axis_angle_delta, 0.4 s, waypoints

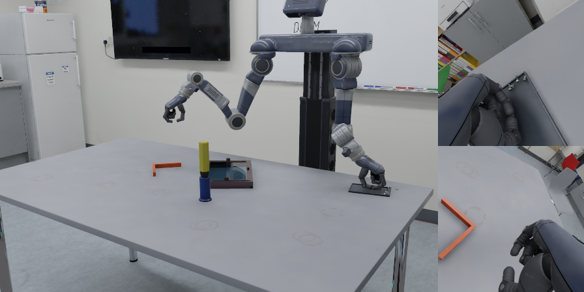R 422 -489 188, 0 0 -100, 82 -57 -1, 8, tips 17 30 107, 18 63 108, 7 43 74, -10 40 66, -21 39 60. L 321 432 0, -1 6 -100, 22 -97 -6, 0, tips 17 -36 106, 20 -52 106, 6 -43 69, -10 -41 61, -22 -40 55. Base. Camera 1988 941 602, -78 -58 -24, -59 80 -2

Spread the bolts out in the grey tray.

right position: 0.0 0.0 0.0; rotation: -0.66 0.75 0.03 0.1; thumb: 0.0 0.0 0.0; middle: 0.0 0.0 0.0; ring: 0.0 0.0 0.0; little: 0.0 0.0 0.0
left position: 0.2 -3.7 -0.2; rotation: -0.80 0.57 -0.18 0.3; thumb: 0.0 -0.1 -0.1; index: 0.0 -0.1 0.1; middle: 0.0 0.0 0.0; ring: 0.0 0.0 0.0; little: 0.0 0.0 0.0
base: 0.0 0.0 0.0
